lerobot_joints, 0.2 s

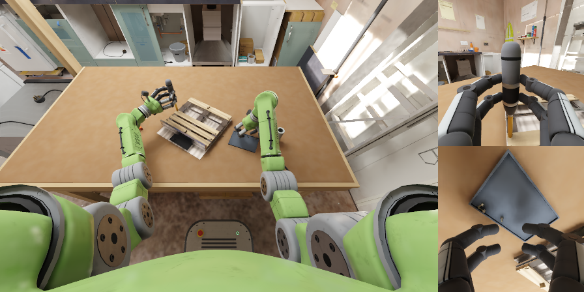R joints -2 6 46 61 56 -130 -62, 589 -139 796, 17 17 -97, -42 91 8, 34, tips 18 -25 130, 18 25 131, -18 25 130, -18 -25 130. L joints 24 21 30 39 112 -75 20, 746 247 921, 77 -64 1, -64 -77 -1, 23, tips 19 19 146, 18 -20 146, -18 -20 146, -18 20 145. Torso joints 608. Base. Head 0 58. Camera 101 0 1440, 53 0 -85, 0 -100 0
{"right_j1.pos": -2.2, "right_j2.pos": 5.9, "right_j3.pos": 46.3, "right_j4.pos": 61.3, "right_j5.pos": 56.2, "right_j6.pos": -129.7, "right_j7.pos": -62.2, "right_grip.pos": 27, "right_thumb_x.pos": 18.4, "right_thumb_y.pos": -25.0, "right_thumb_z.pos": 130.5, "right_index_x.pos": 18.4, "right_index_y.pos": 24.9, "right_index_z.pos": 130.8, "right_middle_x.pos": -18.4, "right_middle_y.pos": 25.0, "right_middle_z.pos": 130.4, "right_ring_x.pos": -18.4, "right_ring_y.pos": -25.0, "right_ring_z.pos": 130.5, "left_j1.pos": 23.9, "left_j2.pos": 20.5, "left_j3.pos": 29.8, "left_j4.pos": 39.5, "left_j5.pos": 111.6, "left_j6.pos": -74.8, "left_j7.pos": 19.7, "left_grip.pos": 18, "left_thumb_x.pos": 18.5, "left_thumb_y.pos": 19.0, "left_thumb_z.pos": 145.8, "left_index_x.pos": 18.4, "left_index_y.pos": -20.1, "left_index_z.pos": 145.8, "left_middle_x.pos": -18.4, "left_middle_y.pos": -19.6, "left_middle_z.pos": 145.8, "left_ring_x.pos": -18.4, "left_ring_y.pos": 19.6, "left_ring_z.pos": 145.3, "t1.pos": 607.8, "forward.pos": 0.0, "left.pos": 0.0, "turn_left.pos": 0.0, "pan.pos": 0.0, "tilt.pos": 57.9}

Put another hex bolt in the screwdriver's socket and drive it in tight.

{"right_j1.pos": -2.2, "right_j2.pos": 6.1, "right_j3.pos": 46.2, "right_j4.pos": 61.2, "right_j5.pos": 56.2, "right_j6.pos": -129.7, "right_j7.pos": -62.3, "right_grip.pos": 27, "right_thumb_x.pos": 18.4, "right_thumb_y.pos": -24.8, "right_thumb_z.pos": 130.4, "right_index_x.pos": 18.4, "right_index_y.pos": 24.9, "right_index_z.pos": 130.7, "right_middle_x.pos": -18.4, "right_middle_y.pos": 25.0, "right_middle_z.pos": 130.3, "right_ring_x.pos": -18.4, "right_ring_y.pos": -25.0, "right_ring_z.pos": 130.3, "left_j1.pos": 23.9, "left_j2.pos": 21.0, "left_j3.pos": 29.0, "left_j4.pos": 38.8, "left_j5.pos": 111.7, "left_j6.pos": -74.9, "left_j7.pos": 19.0, "left_grip.pos": 7, "left_thumb_x.pos": 18.3, "left_thumb_y.pos": -11.9, "left_thumb_z.pos": 129.7, "left_index_x.pos": 19.4, "left_index_y.pos": 24.8, "left_index_z.pos": 116.8, "left_middle_x.pos": -18.4, "left_middle_y.pos": 24.0, "left_middle_z.pos": 118.9, "left_ring_x.pos": -17.4, "left_ring_y.pos": -20.7, "left_ring_z.pos": 123.0, "t1.pos": 607.5, "forward.pos": 0.0, "left.pos": 0.1, "turn_left.pos": 0.0, "pan.pos": 0.0, "tilt.pos": 57.9}
